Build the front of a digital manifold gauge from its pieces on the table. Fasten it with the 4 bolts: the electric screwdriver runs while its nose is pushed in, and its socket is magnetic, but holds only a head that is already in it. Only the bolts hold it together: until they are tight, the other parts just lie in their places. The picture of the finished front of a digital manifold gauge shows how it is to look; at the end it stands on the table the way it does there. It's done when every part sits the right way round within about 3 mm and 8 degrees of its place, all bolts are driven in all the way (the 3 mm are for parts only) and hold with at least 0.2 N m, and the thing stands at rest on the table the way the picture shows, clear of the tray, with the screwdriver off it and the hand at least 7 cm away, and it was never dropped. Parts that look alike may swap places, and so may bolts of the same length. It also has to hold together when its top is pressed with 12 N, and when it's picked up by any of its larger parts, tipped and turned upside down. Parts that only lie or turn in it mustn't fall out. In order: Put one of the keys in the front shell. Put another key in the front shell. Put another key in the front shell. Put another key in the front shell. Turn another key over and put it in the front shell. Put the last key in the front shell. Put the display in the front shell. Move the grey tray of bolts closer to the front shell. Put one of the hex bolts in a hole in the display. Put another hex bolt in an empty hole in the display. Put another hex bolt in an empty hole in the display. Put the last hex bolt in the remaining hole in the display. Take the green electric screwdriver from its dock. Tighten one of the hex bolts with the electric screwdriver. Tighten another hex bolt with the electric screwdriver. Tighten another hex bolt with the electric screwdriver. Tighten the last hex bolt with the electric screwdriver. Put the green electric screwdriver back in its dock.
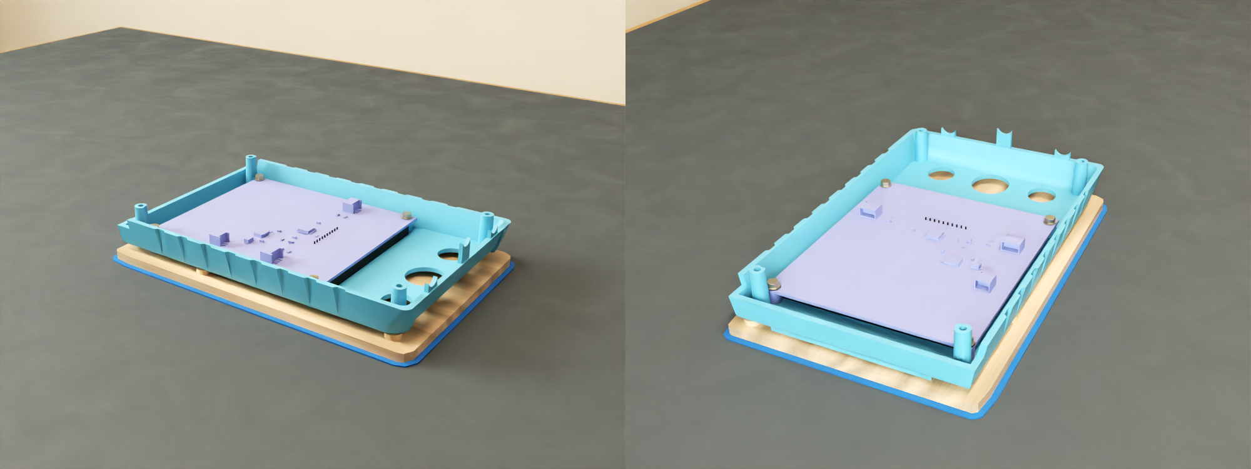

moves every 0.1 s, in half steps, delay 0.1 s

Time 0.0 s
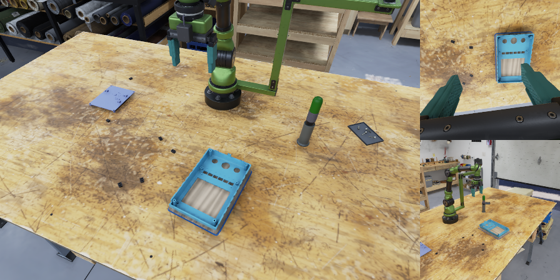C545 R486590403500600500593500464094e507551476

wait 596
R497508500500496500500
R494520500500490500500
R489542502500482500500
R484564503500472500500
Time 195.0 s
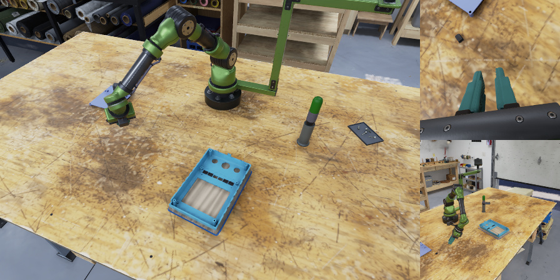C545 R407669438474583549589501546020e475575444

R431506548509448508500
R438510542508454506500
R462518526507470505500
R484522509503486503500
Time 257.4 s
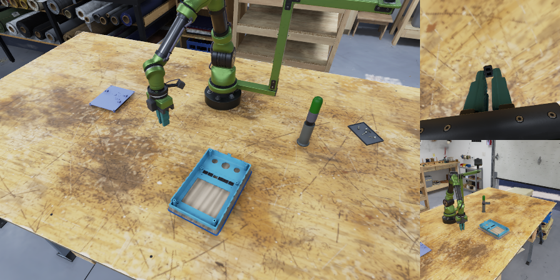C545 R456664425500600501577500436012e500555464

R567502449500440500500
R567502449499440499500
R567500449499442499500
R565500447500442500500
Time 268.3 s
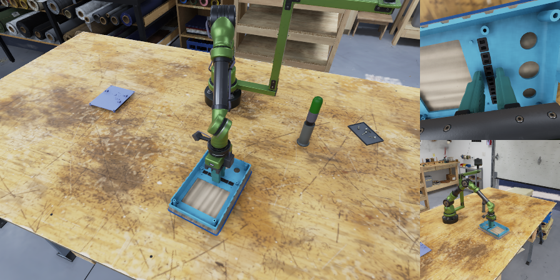C545 R503677374499600497548503588021e507571436

hold
hold
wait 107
R500490500
R500478500500500500540
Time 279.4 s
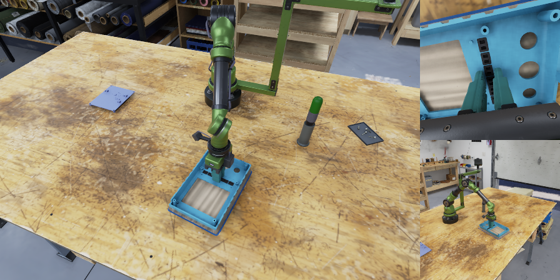C545 R503677374499600497548503588016e507571436

R493458507500506500540
R482442519500514500540
R465446539500528500540
R451462557500542500540
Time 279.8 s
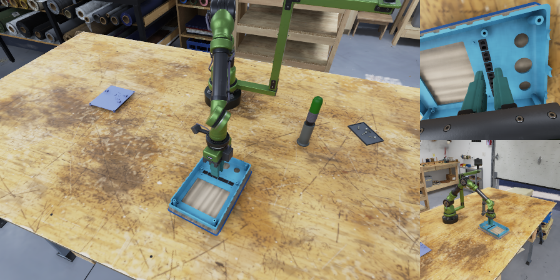C545 R501668377499600497554503584016e506565444

R440480564501550501540
R437492564503550500540
R437496564501550499540
R437494564500550500540
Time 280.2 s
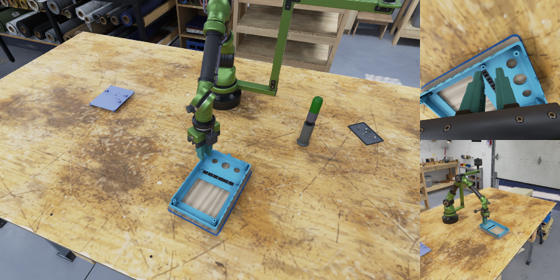C545 R488664390498600498580503560034e505559453

R437494564500550500529
R438496563501552499500
R435498563501552499500
R437498564501550499500
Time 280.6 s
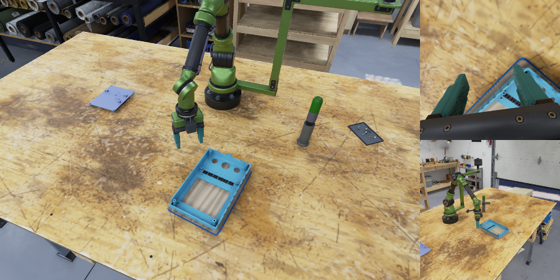C545 R475663404498600499597502526070e502556460

R437498564501550499500
R435498566501550501500
R435498566501550501500
R435498566500550500500
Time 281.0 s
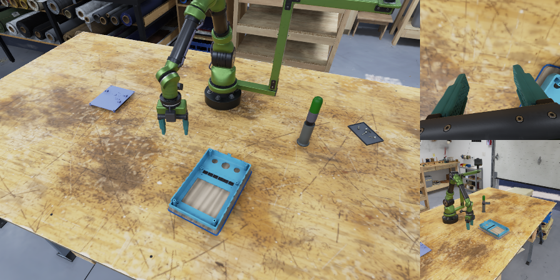C545 R461662418498600500599502489070e500555464

R437500567500550500500
R436502570501550499500
R438502569501550499500
R437500564500550500500
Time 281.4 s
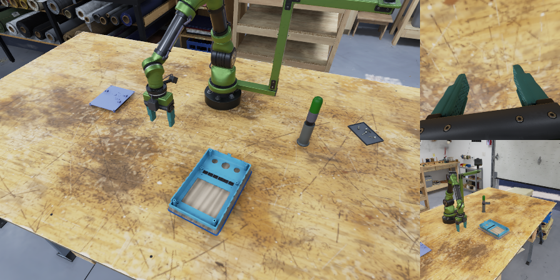C545 R447662432499600501588501453070e496555466

R437500564500550500500
R437500564500550500500
R438502563500550500500
R438502563500550500500
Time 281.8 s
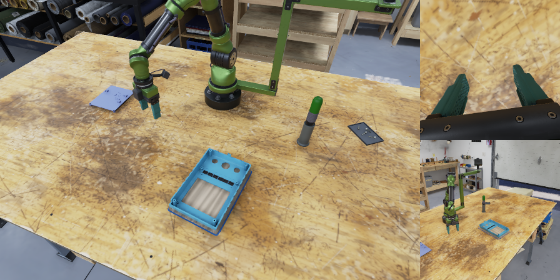C545 R436662444500600501569501427070e492556466

R437504564500550500500e466516482
R434506567500552500500
R435506566500550500500
R435506566501550501500
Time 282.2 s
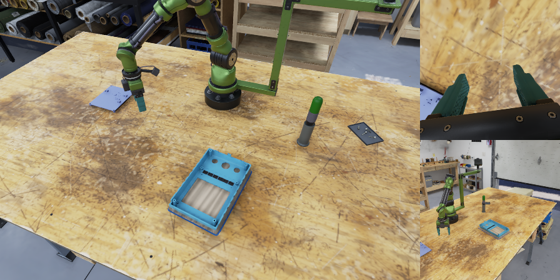C545 R422663458500600500537500407070e484559463

R437506564501550501500
R438506566500550500500
R437504567499550501500
R435502566499550501500
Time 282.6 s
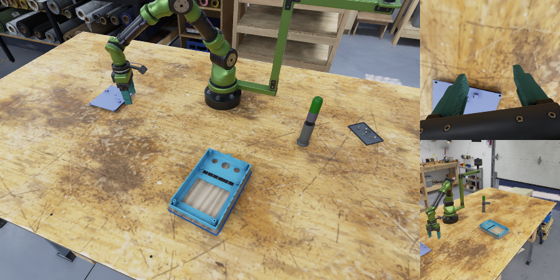C545 R409664472501600501500501400070e473565462

R441512560500546500500
R450524549500540500500
R467530532501526501500
R485530516501512501500
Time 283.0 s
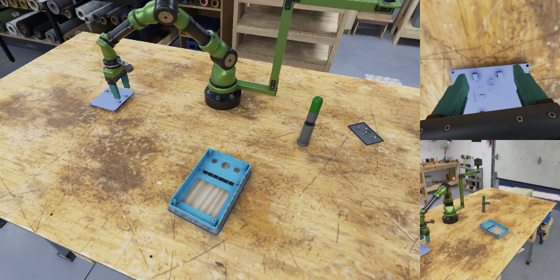C545 R396667484501600500467500406070e461573464

R496520504
R500508500
hold
hold
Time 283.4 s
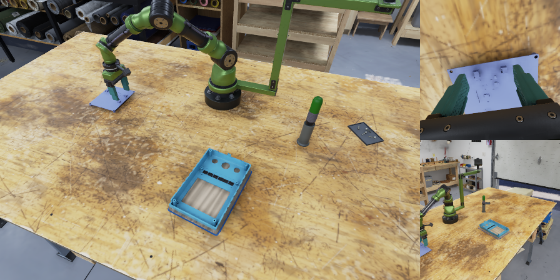C545 R394671486501600500462501408070e458576463

hold
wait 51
R500502500
R500508500
R499516501
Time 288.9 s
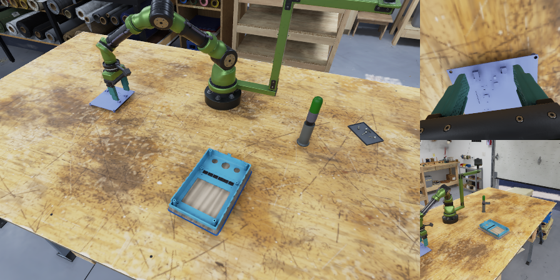C545 R394672486500600500462500407070e458576463

R499524501
R499528501501500501500
R501524501
R501516501
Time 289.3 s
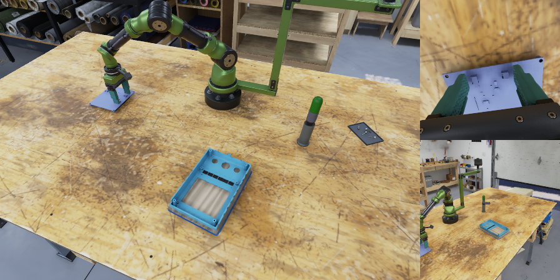C545 R394677487500600501462501407070e456579463

R500508500
hold
R500500500499500501460
R500500500499500501460
